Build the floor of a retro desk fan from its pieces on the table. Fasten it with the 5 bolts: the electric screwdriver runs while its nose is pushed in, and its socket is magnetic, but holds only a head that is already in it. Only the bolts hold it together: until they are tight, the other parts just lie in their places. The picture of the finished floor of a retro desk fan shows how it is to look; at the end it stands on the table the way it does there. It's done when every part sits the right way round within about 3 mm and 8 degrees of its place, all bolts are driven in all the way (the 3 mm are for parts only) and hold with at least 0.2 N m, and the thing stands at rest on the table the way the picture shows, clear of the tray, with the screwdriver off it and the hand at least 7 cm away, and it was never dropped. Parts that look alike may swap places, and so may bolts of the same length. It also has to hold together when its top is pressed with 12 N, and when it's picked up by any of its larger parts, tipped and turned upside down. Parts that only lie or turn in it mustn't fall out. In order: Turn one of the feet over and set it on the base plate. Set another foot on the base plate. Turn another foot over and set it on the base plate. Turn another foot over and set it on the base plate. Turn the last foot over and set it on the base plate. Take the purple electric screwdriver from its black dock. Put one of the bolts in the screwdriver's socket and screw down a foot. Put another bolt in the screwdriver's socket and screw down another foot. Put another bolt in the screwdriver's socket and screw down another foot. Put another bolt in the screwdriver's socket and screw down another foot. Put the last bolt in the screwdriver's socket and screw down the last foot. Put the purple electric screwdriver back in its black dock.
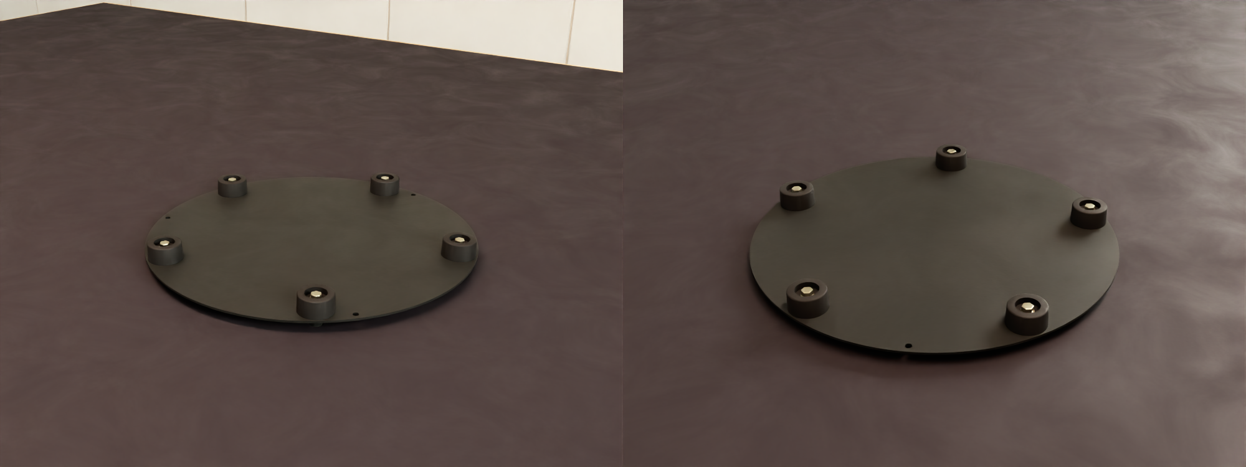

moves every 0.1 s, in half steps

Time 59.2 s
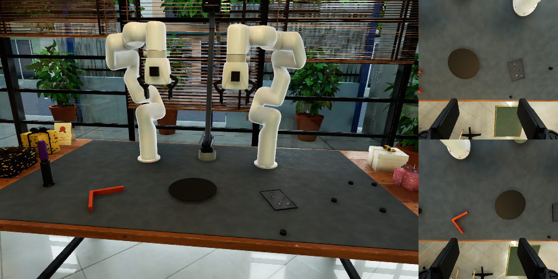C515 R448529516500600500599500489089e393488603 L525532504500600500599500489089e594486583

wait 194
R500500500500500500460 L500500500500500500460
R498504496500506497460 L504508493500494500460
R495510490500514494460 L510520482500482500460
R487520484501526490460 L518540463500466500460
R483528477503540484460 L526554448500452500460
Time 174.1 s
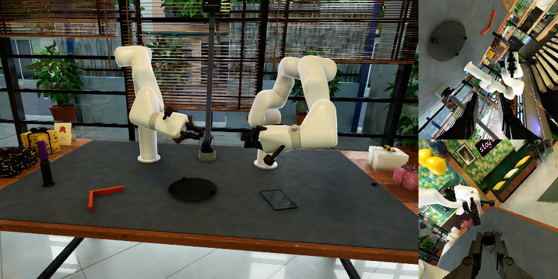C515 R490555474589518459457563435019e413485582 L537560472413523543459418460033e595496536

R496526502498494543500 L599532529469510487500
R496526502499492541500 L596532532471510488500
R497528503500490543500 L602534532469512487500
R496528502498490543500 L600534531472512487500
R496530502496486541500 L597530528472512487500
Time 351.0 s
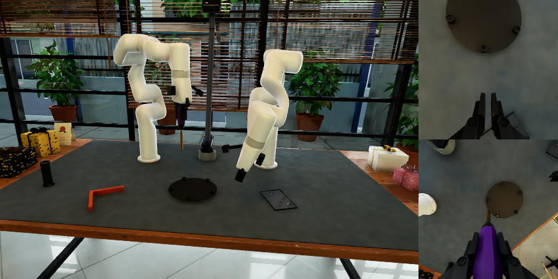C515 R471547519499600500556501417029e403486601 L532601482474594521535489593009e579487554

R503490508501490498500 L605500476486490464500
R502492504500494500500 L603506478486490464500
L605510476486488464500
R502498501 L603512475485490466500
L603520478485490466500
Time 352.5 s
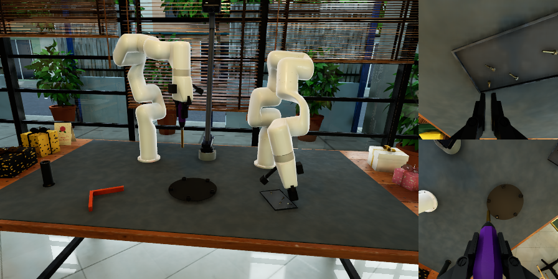C515 R472546521500600501561501421029e403486601 L583615470530595496512500599009e584488549

hold
hold
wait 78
L502504501500498497500
L502508501500498494500
L500512503501498493500
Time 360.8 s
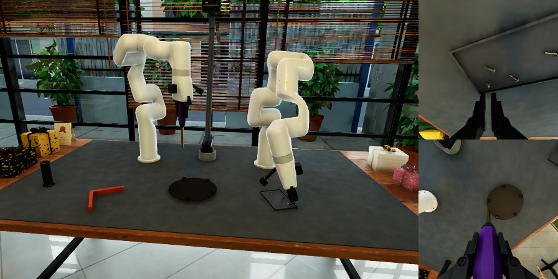C515 R472546521500600501561501421029e403486601 L583616470532594496511500599009e584489548

L502510501500496494500
L502512501498498496500
L502510501500498497500
L499510502
L500508500
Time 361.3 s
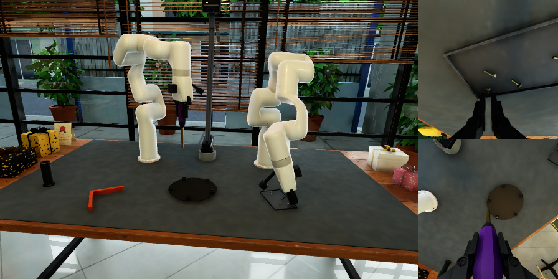C515 R472546521500600501561501421029e403486601 L583619470535594497509500600009e584490545

L500508500
L500506500
L500504500
L499504502
L499504502
L499500502
hold
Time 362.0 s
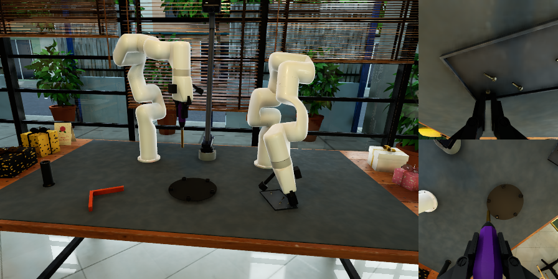C515 R472546521500600501561501421029e403486601 L583620471535594497509500600009e584490544

L500500500
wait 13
L500500500500500500491
hold
L499500502
hold
hold
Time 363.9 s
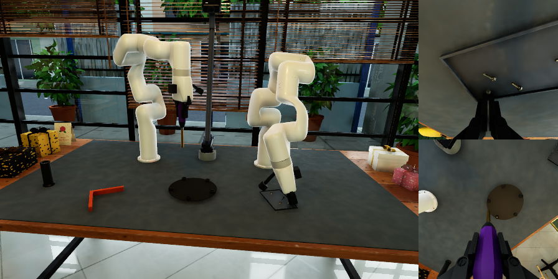C515 R472546521500600501561501421029e403486601 L583620471535594497509500600003e584490545

hold
hold
hold
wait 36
L500498500
L500482500
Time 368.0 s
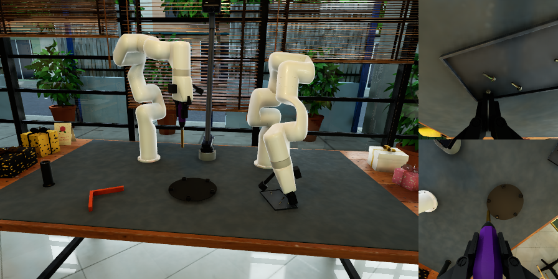C515 R472546521500600501561501421029e403486601 L583620471535594497509500600002e584490545

L495464503502502501500
L472450511506504508500
L448448524514508515500
L431446528519510521500
L423452534522512527500
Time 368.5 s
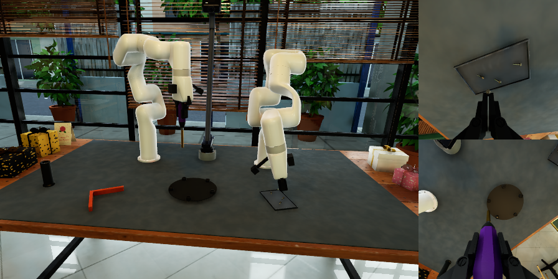C515 R472546521500600501561501421029e403486601 L572606476524597505516491598002e580486556

L416462533523514528500
L413474534523514528500
L413480537522512529500
L416484533519512530500
L416490533519514530500
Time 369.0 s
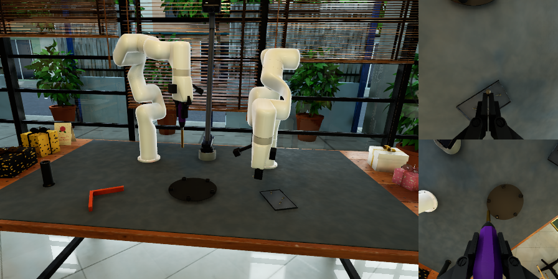C515 R472546521500600501561501421029e403486601 L549600485500598521533480592002e577485560

L416494533519514530500
L413494534520512533500
L413494534518512534500
L416494536517512533500
L416494536517512533500
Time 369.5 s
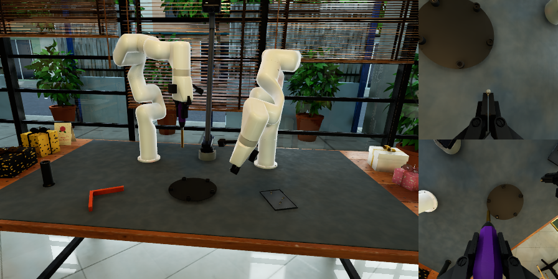C515 R472546521500600501561501421029e403486601 L526598495476589538550478584002e577487555

L418492535514512533500
L418492535514510533500
L415492535515510534500
L417494532514510533500
L415492535513510534500
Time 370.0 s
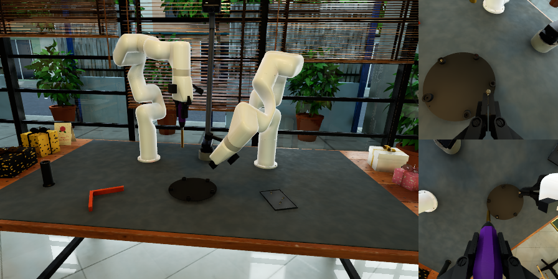C515 R472546521500600501561501421029e403486601 L503596504456573552564485575002e578489547

L412488535511510536500e508520454
L416486533511508536500
L420482532511506533500
L425482533509504529500
L436484532507504522500
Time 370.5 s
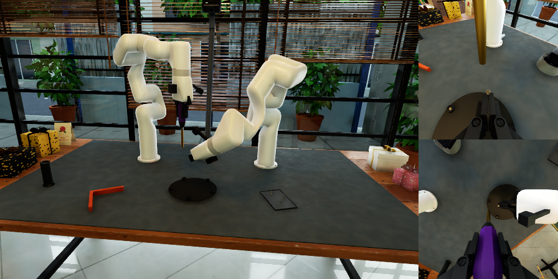C515 R472546521500600501561501421029e403486601 L482592513441552562572498570002e579495536

L457488529
L473490522
L486494517
L492498509
hold
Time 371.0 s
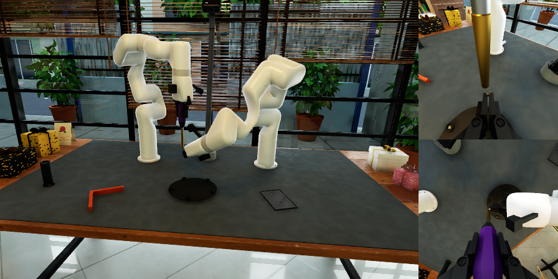C515 R472546521500600501561501421029e403486601 L476590518440550563572500569002e577495535

hold
L502500501
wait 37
R503502500
R510510501
R513514500
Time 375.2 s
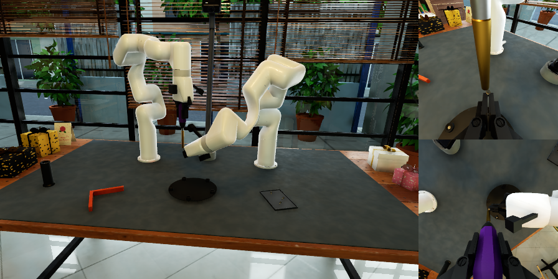C515 R472547521500600501561501420029e403486601 L476590518440550563572499569002e577495535

R507512501 L500498500
R500506500500508500500
R499504502500524500500
R499502502500536500500 L498498499500500503500
R498502499500540500500 L498498499
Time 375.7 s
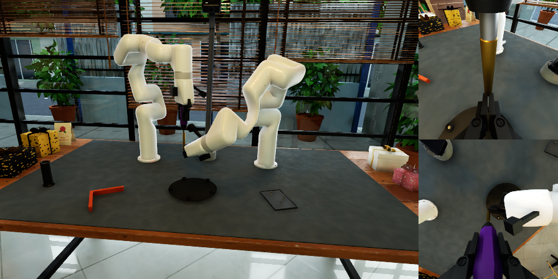C515 R473549521500600501547501412029e404485601 L476590518440550562572500569002e577495535

R498502499500538500500
R500500500500538500500
R499500502500540500500
R499502502500538500500 L500498500
R499502502500538500500
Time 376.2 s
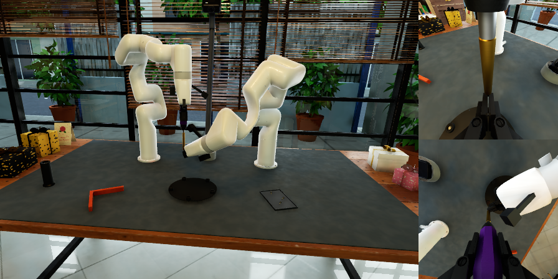C515 R473549521500600501512501401029e405485603 L476590518440550562572500569002e577495535

R500502500500538500500
R500502500500540500500
R500500500500538500500
R500500500500538500500
R500500500500538500500
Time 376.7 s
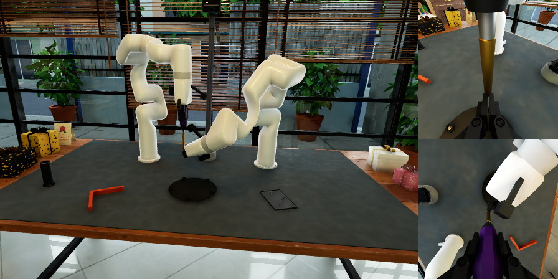C515 R473549521500600501475501403029e406485604 L476590518440550562572500569002e577495535

R500500500500538500500
R500500500500538500500
R500500500500524500500
R502500501500498500500
R500500500500478500500
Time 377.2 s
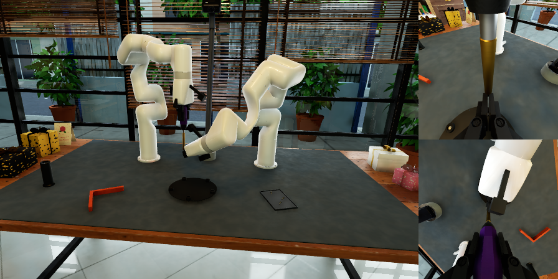C515 R473549521500600501453501412029e407485605 L476590518440550562572500569002e577495535

R500500500500472500500
R501500498500478500500
hold
R500500500
hold
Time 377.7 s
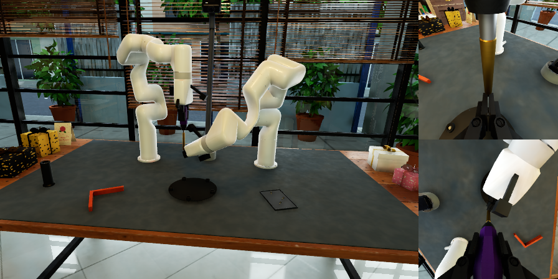C515 R473549521500600501468501405029e407485604 L476590518440550562572500569002e577495535

hold
hold
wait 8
R500500500500488500500
R500500500500472500500
R500500500500464500500
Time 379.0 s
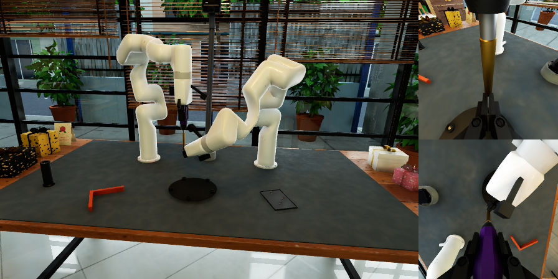C515 R473549521500600501481501402029e406485604 L476590518440550562572500569002e577495535

R500500500500462500500
R500500500500462500500
R500500500500462500500
R498500499500462500500
R498500499500460500500
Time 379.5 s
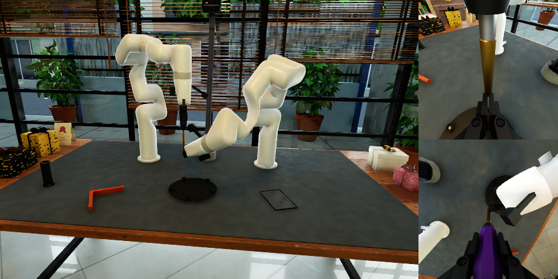C515 R473549521500600501518501402029e405485603 L476590518440550562572500570002e577495535

R500500500500462500500
R502500501500462500500
R500498500500462500500
R501498498500460500500e492500491
R501498498500462500500
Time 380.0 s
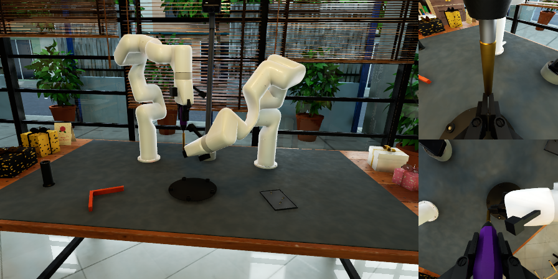C515 R473549521500600501552501415029e404485602 L476590518440549562572500569002e577495535

R500498500500462500500
R500498500500462500500
R500498500500460500500
R500498500500478500500
R502498501500506500500
